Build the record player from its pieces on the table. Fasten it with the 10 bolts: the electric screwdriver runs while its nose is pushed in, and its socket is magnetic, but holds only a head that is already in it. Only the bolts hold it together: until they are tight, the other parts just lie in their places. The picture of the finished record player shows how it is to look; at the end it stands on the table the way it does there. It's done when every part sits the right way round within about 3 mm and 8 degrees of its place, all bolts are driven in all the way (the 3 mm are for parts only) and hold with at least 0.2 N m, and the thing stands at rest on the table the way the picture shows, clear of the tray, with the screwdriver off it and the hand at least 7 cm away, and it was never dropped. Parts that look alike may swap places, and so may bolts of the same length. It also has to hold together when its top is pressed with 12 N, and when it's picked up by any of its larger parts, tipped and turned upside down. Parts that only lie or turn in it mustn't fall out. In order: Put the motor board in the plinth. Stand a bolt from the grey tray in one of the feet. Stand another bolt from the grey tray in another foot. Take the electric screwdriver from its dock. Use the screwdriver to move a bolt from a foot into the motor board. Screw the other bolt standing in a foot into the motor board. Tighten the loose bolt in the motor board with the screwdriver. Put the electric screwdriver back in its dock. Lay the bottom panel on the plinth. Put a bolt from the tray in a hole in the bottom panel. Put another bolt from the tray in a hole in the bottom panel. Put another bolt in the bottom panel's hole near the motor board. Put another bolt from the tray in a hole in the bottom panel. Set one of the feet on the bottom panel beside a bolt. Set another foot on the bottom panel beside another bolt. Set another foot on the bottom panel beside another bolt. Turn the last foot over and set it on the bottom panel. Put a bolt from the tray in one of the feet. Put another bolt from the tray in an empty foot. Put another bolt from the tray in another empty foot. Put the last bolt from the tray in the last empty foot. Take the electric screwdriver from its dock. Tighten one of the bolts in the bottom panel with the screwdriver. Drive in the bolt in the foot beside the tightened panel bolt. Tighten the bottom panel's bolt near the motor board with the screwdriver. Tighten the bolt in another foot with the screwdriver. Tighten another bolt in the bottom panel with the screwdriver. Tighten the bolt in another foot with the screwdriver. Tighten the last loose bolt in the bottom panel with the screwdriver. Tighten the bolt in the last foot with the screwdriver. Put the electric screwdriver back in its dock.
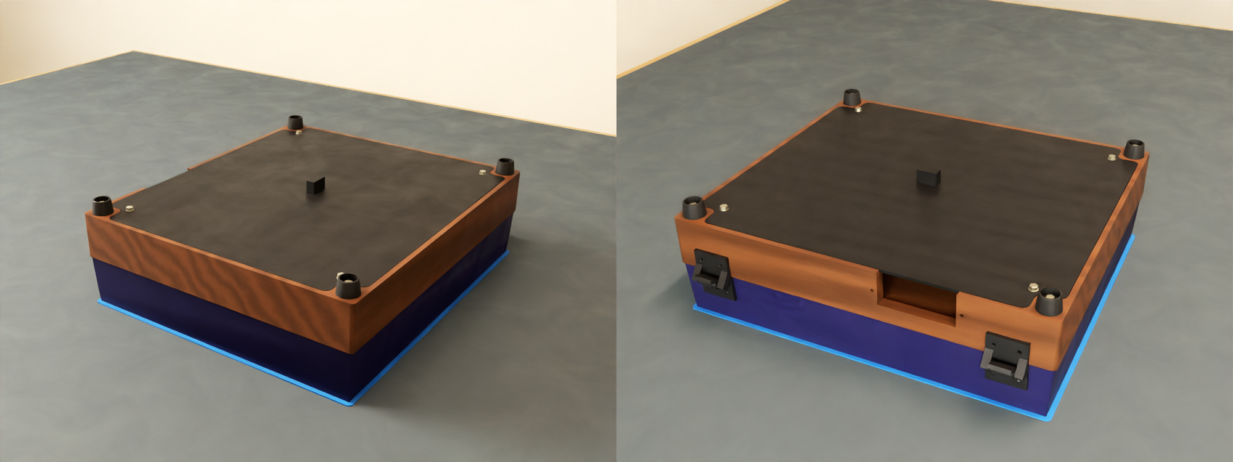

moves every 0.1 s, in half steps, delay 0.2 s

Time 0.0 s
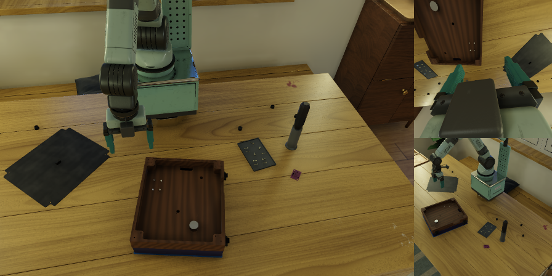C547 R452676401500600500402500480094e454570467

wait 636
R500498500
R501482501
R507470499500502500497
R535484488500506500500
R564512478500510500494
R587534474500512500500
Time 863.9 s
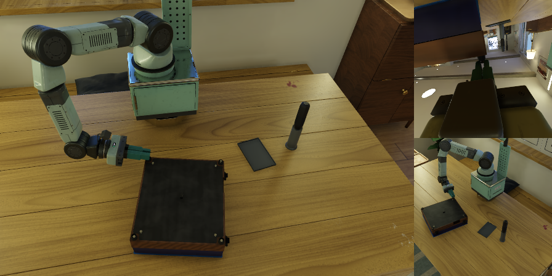C547 R458716428598518500500500600006e393627448

hold
hold
Re510496491
hold
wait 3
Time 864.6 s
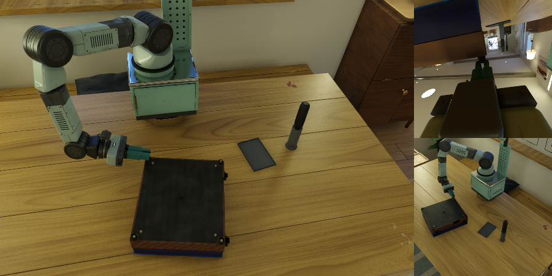C547 R458716428598518500500500600006e395626447

R500502500
hold
hold
hold
hold
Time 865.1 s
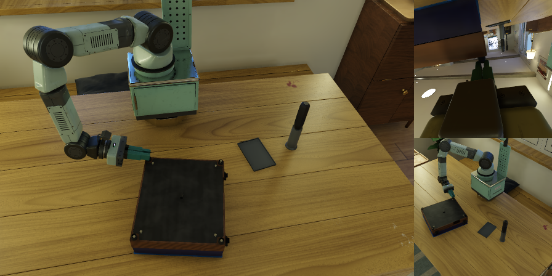C547 R458716428598518500500500600006e395627447

hold
hold
R500500500500500500514
R500500500500500500509
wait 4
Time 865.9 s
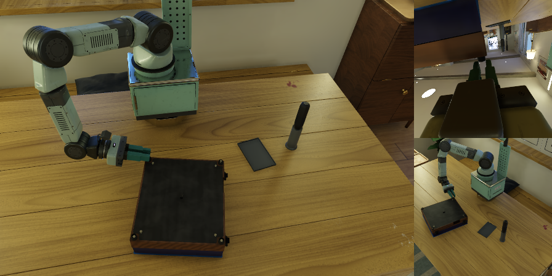C547 R458716428598518500500500600015e395627447

hold
hold
hold
hold
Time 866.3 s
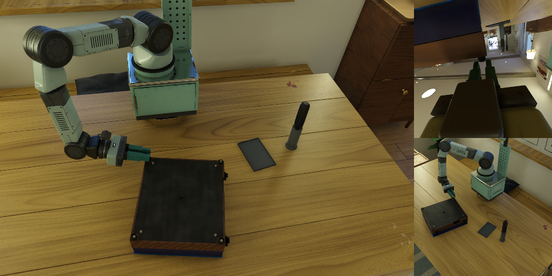C547 R458716428598518500500500600015e395627447

hold
hold
hold
hold
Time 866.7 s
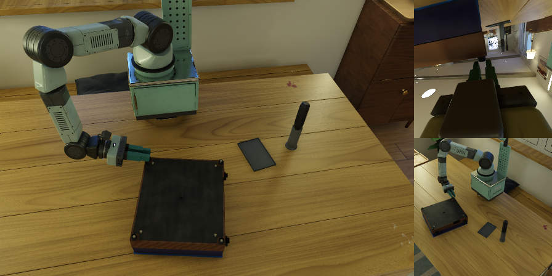C547 R458716428598518500500500600015e395627447

hold
hold
hold
hold
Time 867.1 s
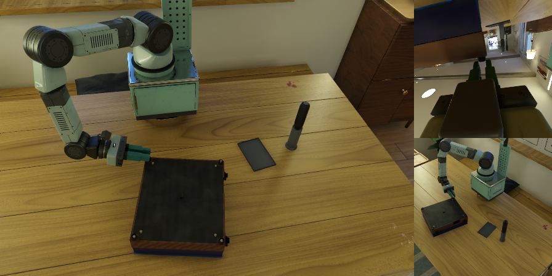C547 R458716428598518500500500600015e395627447

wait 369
R500494500
R500478500
R506462498500496503505
R526458490498482513500
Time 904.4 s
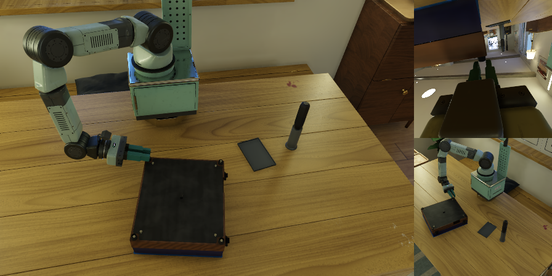C547 R458716428598518500500500600015e395626447

R549464483497466524500
R568472480495454531500
R579478478492448534503
R585482478488444535500
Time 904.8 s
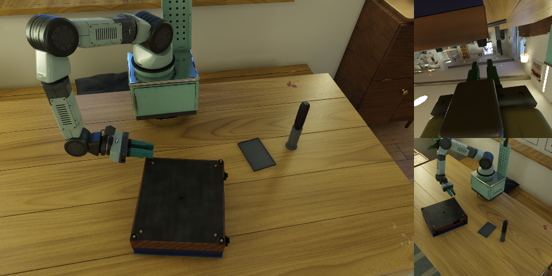C547 R463709427596526511488501599020e403616444

R583484480485446535503
R586482483483446532500
R593478487478444530500
R595478493476446527500
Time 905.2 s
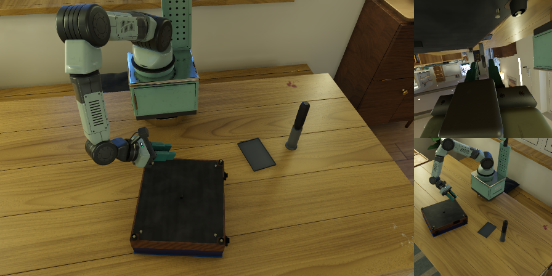C547 R479705422577549541452500588026e429604437

R594480497473448524505
R591484503472450522500
R592484507471450518503
R592480510469450517500
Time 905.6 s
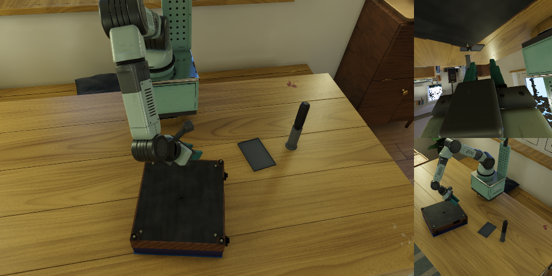C547 R499700420545570555422500563031e454597437

R589480510468450512500
R593480514468450509500
R592484520468452507505
R595480526469454504500
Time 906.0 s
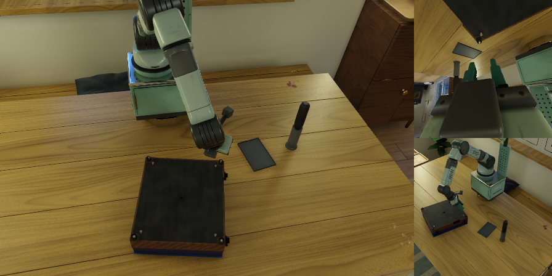C547 R518696422516585549405500531034e475592444

R596478530466454501500
R593478535469454498500
R597480540469452495505
R595480541469454492500
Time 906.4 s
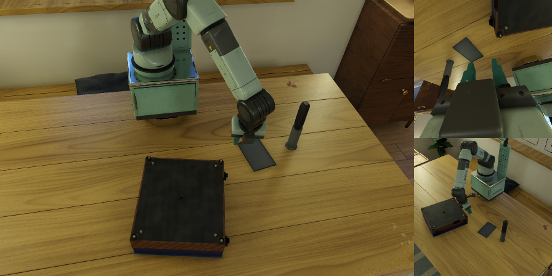C547 R537692426500595531400500498039e489588453

R596480545471456491500
R591480548472456490500
R586482552472458487504
R586480558475458484500
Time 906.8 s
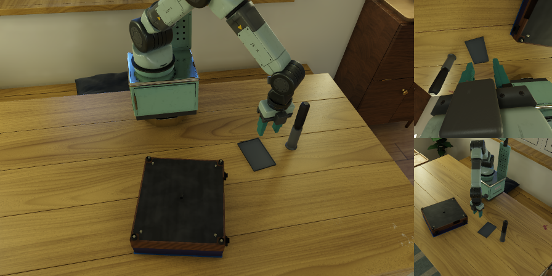C547 R557688435497600509406500466044e500585465

R585480563477458483500
R582480569477458480500
R576482571479458479505
R575480575481458479500
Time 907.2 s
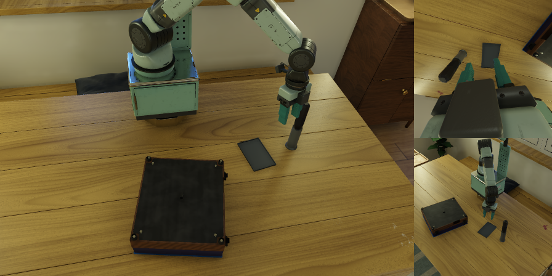C547 R575684447507599492421500439048e506583475

R567480572483462481500
R556490563487468482500
R541508549491476487500
R522524528496486493500
